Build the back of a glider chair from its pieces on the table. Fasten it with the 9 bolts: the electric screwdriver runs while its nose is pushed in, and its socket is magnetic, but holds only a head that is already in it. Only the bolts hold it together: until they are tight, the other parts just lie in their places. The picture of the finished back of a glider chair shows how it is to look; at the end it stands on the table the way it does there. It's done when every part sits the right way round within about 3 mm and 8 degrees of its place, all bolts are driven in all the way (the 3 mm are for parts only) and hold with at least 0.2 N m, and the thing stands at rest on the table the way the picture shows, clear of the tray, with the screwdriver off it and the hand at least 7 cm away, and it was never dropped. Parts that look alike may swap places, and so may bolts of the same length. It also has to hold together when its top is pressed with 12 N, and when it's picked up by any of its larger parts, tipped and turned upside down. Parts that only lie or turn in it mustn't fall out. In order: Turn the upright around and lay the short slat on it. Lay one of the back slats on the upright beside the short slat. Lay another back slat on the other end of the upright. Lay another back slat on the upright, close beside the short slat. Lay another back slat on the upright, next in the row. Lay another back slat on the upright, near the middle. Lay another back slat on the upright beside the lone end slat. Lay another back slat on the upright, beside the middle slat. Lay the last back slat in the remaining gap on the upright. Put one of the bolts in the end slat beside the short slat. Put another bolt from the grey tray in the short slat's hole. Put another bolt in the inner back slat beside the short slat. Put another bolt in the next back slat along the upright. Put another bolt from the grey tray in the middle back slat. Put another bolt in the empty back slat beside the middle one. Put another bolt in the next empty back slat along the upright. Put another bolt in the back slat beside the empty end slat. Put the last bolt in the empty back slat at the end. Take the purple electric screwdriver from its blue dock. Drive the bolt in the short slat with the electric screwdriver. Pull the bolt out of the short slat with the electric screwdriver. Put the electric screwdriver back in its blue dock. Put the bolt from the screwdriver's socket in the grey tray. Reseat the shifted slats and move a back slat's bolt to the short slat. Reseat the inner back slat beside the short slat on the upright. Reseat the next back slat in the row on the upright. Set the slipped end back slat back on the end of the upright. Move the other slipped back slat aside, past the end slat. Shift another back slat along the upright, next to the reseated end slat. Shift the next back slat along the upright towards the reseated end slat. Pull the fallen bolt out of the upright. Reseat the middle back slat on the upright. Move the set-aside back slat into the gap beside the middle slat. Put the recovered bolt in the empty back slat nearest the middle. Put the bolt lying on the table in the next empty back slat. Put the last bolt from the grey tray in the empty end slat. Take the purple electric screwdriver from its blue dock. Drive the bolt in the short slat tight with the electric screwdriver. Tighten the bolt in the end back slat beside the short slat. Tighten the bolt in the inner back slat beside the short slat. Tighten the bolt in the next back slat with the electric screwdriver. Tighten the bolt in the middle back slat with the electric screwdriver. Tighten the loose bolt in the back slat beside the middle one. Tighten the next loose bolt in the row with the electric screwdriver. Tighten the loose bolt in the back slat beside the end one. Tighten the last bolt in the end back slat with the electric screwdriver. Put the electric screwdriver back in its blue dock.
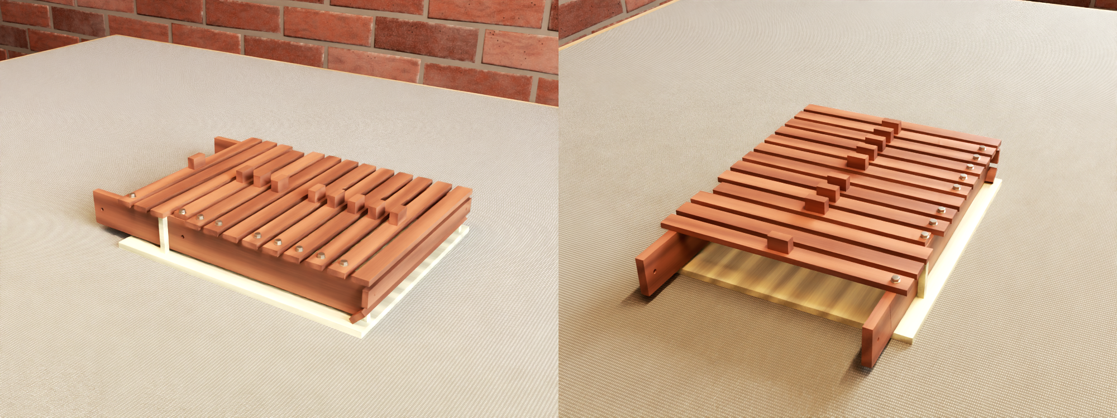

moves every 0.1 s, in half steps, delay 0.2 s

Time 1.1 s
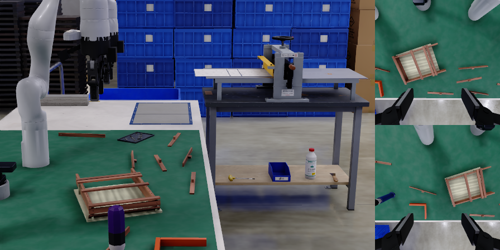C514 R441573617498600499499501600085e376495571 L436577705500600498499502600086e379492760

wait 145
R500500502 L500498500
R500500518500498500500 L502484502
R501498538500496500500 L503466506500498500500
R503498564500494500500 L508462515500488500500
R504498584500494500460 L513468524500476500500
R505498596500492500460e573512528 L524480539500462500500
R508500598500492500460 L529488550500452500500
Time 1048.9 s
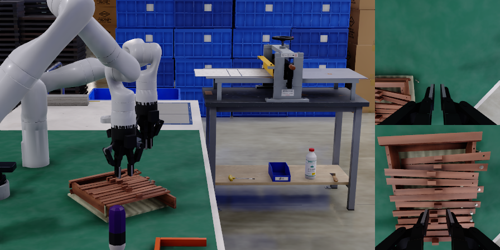C514 R451642670497600501584502555033e426514613 L465638732499600499581502558011e450568809

R500500500
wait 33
R500506500
R498518500
R496530501
R498532500
R500526500
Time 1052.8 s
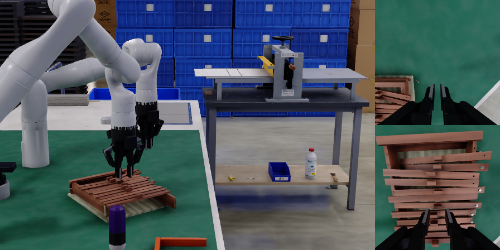C514 R451644670497600501584502555030e427515614 L465638732499600499581502558011e450568809

R500516500
R500508500
hold
hold
R500500500500500500482
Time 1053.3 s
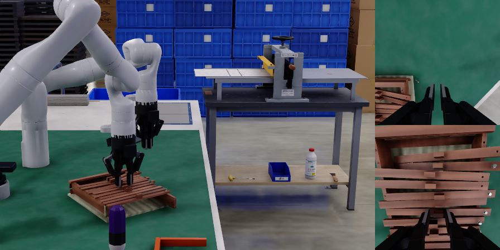C514 R451650670497600501584502555030e430517616 L465638732499600499581502558011e450568809

hold
hold
hold
hold
hold
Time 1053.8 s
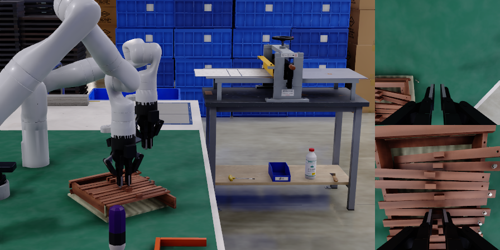C514 R451650670497600501584502555017e430517616 L465638732499600499581502558011e450568809

hold
hold
hold
hold
hold
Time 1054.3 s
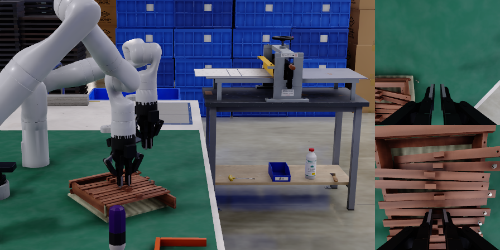C514 R451650670497600501584502555017e430517616 L465638732499600499581502558011e450568809

hold
hold
hold
hold
hold
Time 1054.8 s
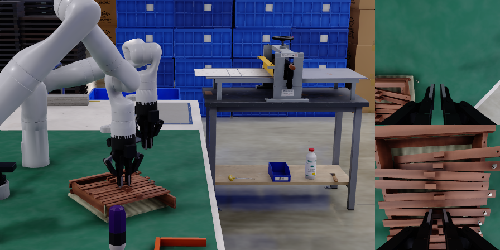C514 R451650670497600501584502555017e430517616 L465638732499600499581502558011e450568809

R502494500
R502486500
R500476500
R496476499500496500500
R493484495
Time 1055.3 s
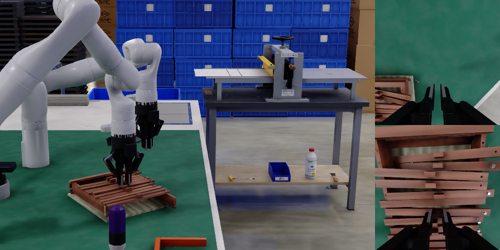C514 R451649670497600501584502555017e429517615 L465638732499600499581502558011e450568809

R491494491500496500500
R491500493500496500500
R494500497
R498500498
hold
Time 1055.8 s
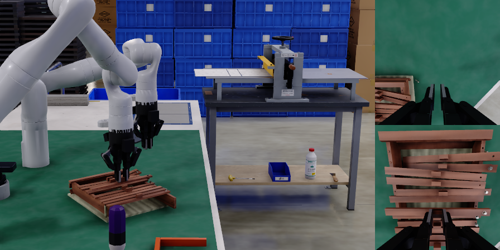C514 R449645668497600501582502557017e427514613 L465638732499600499581502558011e450568809

hold
hold
hold
hold
hold
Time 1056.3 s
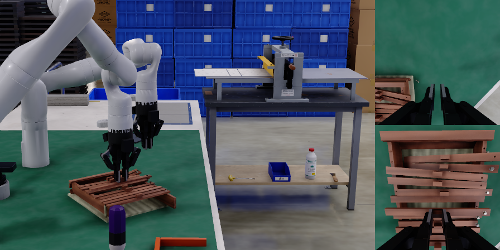C514 R449645668497600501582502558017e427514613 L465638732499600499581502558011e450568809

hold
hold
hold
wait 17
R500502500
R500510500500498500500
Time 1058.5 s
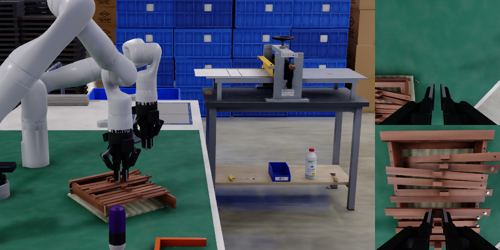C514 R449645668497600501582502558017e427514613 L465638732499600499581502558011e450568809

R500516500502498500500
R498518500
R500514500
R500512498
R500508500
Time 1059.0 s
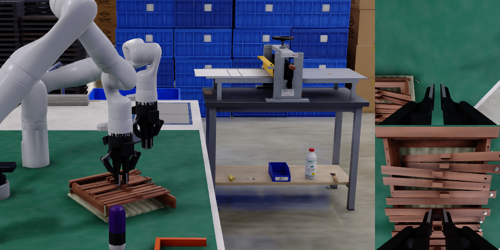C514 R449648668497600502581501558017e428515614 L465638732499600499581502558011e450568809

R500506500
hold
hold
hold
hold
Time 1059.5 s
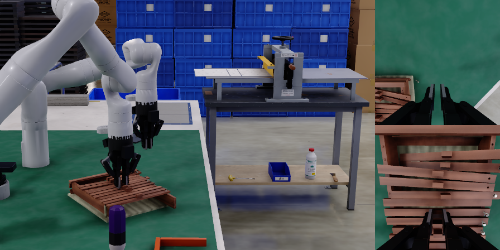C514 R449650668497600502581501558017e429516614 L465638732499600499581502558011e450568809

hold
hold
hold
hold
hold
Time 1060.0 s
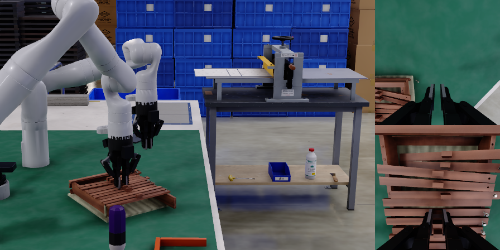C514 R449650668497600502581501558017e429516614 L465638732499600499581502558011e450568809

hold
hold
hold
hold
hold
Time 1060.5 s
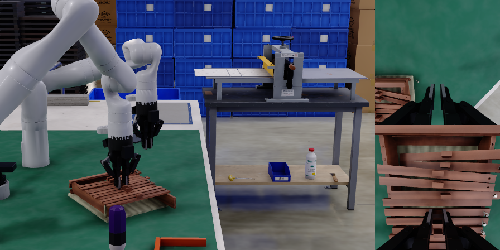C514 R449650668497600502581501558017e429516614 L465638732499600499581502558011e450568809

hold
hold
hold
hold
hold
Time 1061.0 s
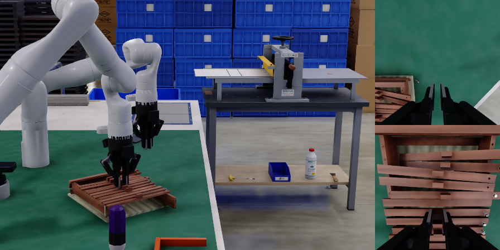C514 R449650668497600502581501558017e429516614 L465638732499600499581502558011e450568809

hold
hold
hold
hold
hold
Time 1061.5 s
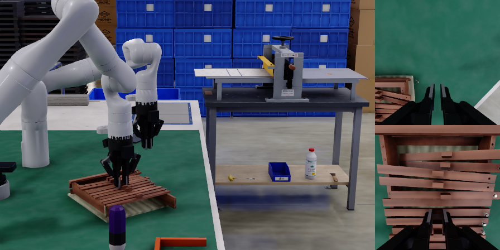C514 R449650668497600502581501558017e429516614 L465638732499600499581502558011e450568809

hold
hold
hold
hold
hold
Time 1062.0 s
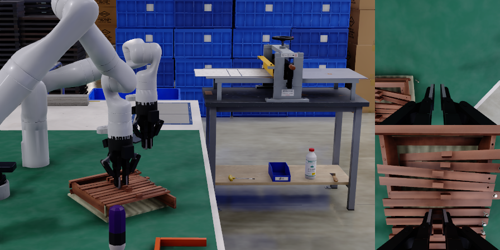C514 R449650668497600502581501558017e429516614 L465638732499600499581502558011e450568809

hold
hold
hold
hold
hold
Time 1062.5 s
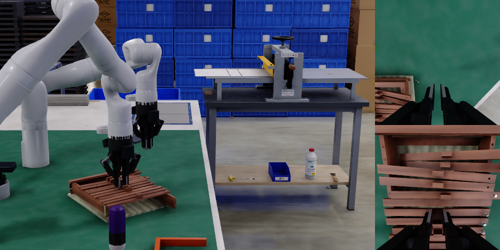C514 R449650668497600502581501558017e429516614 L465638732499600499581502558011e450568809

hold
hold
hold
hold
hold
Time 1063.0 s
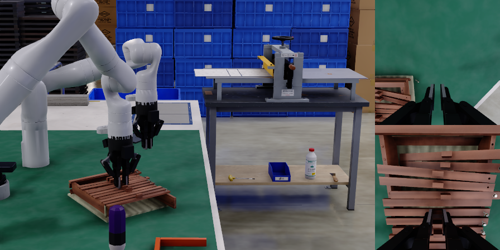C514 R449650668497600502581501558017e429516614 L465638732499600499581502558011e450568809

hold
hold
hold
hold
hold
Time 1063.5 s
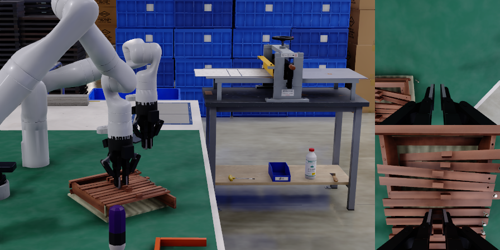C514 R449650668497600502581501558017e429516614 L465638732499600499581502558011e450568809

hold
R500500500500500500514
R500500500500500500511
hold
hold
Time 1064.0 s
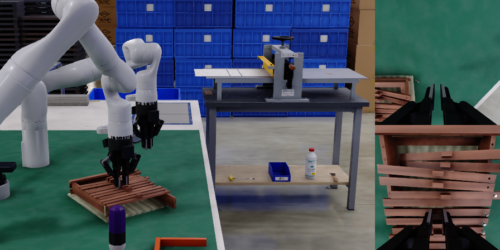C514 R449650668497600502581501558017e429516614 L465638732499600499581502558011e450568809

hold
R500488500
R500472502
R495462511502500498500
R483466525503502494505
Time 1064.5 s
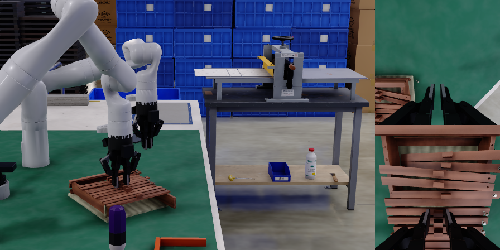C514 R449650668497600502581501558028e428516614 L465638732499600499581502558011e450568809

R471478538507502491500
R468490549507502489500
R468498549507502489500
R467498553509500489497
R469498551507502489500
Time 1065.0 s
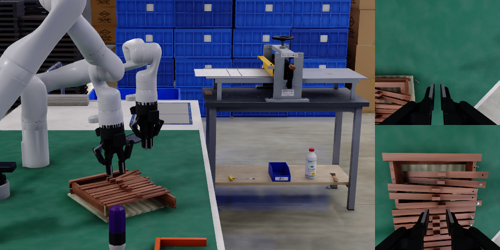C514 R443643677504600506582493557033e421510617 L465638732498600499581502558011e450568809

R471500551507502489500
R472500542507500491500
R478500531505500493500
R487500522
R493502511502500498500
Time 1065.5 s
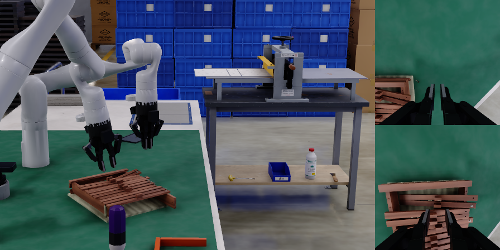C514 R436643688513599512582483555030e412508627 L465638732498600499581502558011e450568809

R497502505
hold
hold
hold
hold
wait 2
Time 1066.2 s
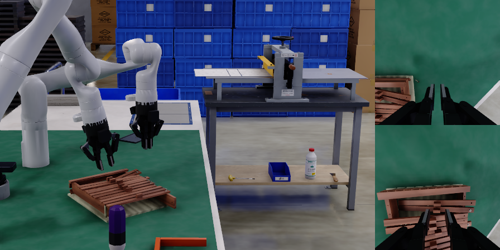C514 R434643692515598513581480555030e410507629 L465638732499600499581502558011e450568809

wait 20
R500508500
R502520502
R505532503
R505536507
R505536505
R506530503
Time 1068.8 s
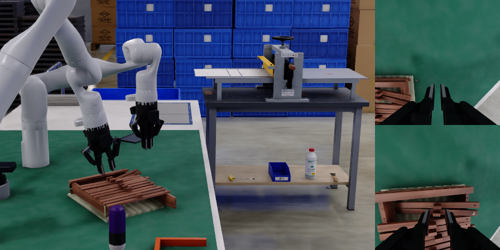C514 R435646692515598513581480555030e412509632 L465638732499600499581502558011e450568809

R505524503
R503514504
R502506500
hold
hold
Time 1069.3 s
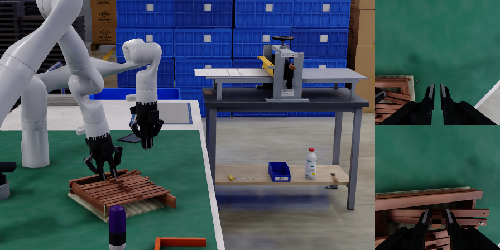C514 R436654693515598513581480555030e414513637 L465638732499600499581502558011e450568809

hold
R500500500500500500482
hold
hold
hold
hold
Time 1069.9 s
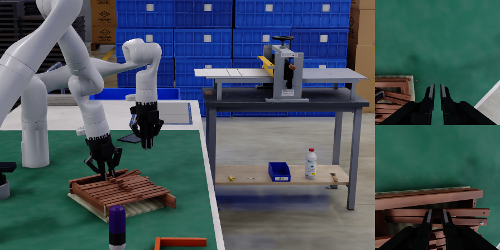C514 R436654693515598513581480555017e414513637 L465638732499600499581502558011e450568809

hold
hold
hold
hold
hold
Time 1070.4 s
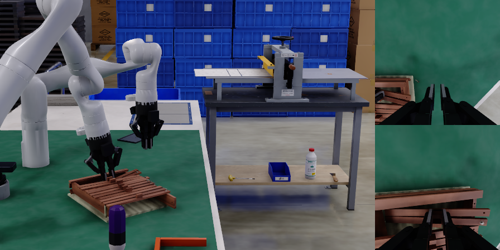C514 R436654693515598513581480555017e414513637 L465638732499600499581502558011e450568809

hold
hold
hold
hold
hold
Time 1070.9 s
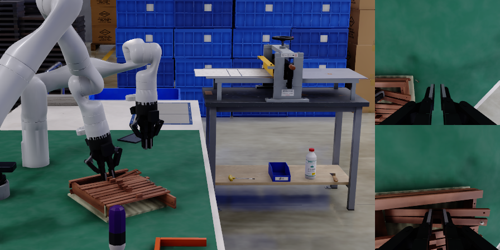C514 R436654693515598513581480555017e414513637 L465638732499600499581502558011e450568809

hold
hold
hold
hold
hold
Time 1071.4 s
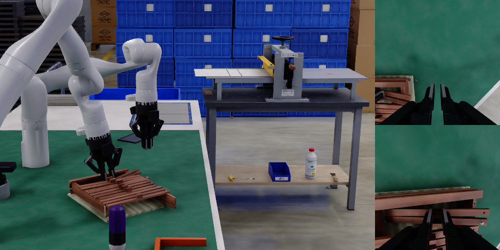C514 R436654693515598513581480555017e414513637 L465638732499600499581502558011e450568809

hold
hold
hold
hold
hold
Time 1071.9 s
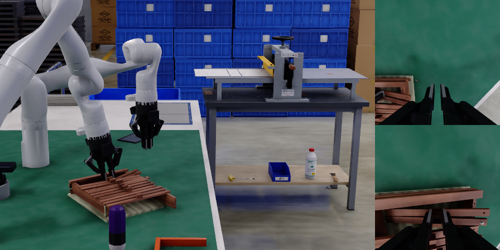C514 R436654693515598513581480555017e414513637 L465638732499600499581502558011e450568809

hold
hold
hold
hold
hold
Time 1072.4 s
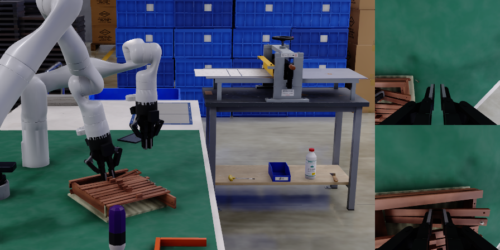C514 R436654693515598513581480555017e414513637 L465638732499600499581502558011e450568809

hold
hold
hold
hold
hold
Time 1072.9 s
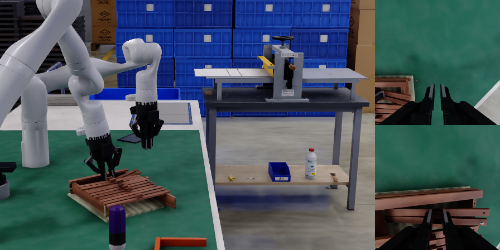C514 R436654693515598513581480555017e414513637 L465638732499600499581502558011e450568809

hold
hold
hold
hold
hold
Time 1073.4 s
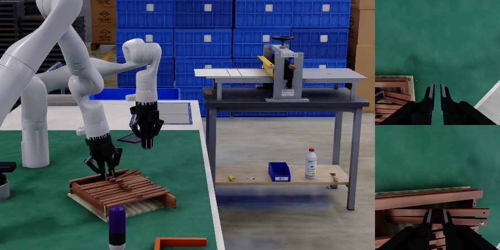C514 R436654693515598513581480555017e414513637 L465638732499600499581502558011e450568809

hold
hold
hold
hold
hold
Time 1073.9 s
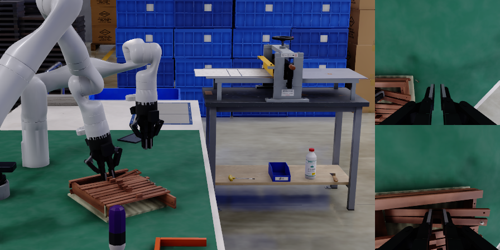C514 R436654693515598513581480555017e414513637 L465638732499600499581502558011e450568809

hold
hold
hold
hold
hold
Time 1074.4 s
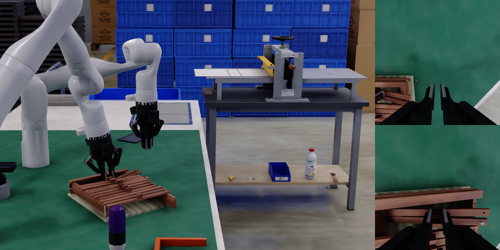C514 R436654693515598513581480555017e414513637 L465638732499600499581502558011e450568809

R500498502
R500496502
R502494502
R502490500
R504486499498500502500
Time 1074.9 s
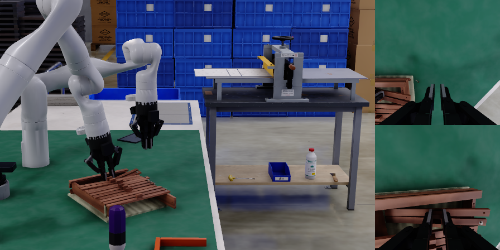C514 R436654693515598513581480555017e414513637 L465638732499600499581502558011e450568809

R502484502497500505500
R503484504495498507500
R501486504495498509500
R501488504493498509500
R501488506493498509500
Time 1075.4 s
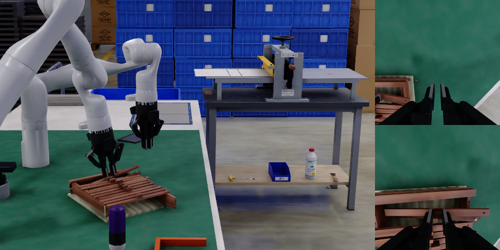C514 R437650694512599511581484556017e416513634 L465638732499600499581502558011e450568809

R499486508493498511500
R499486506491500511500
R495488505491500511500
R490490503493498509500
R486494498495498507500
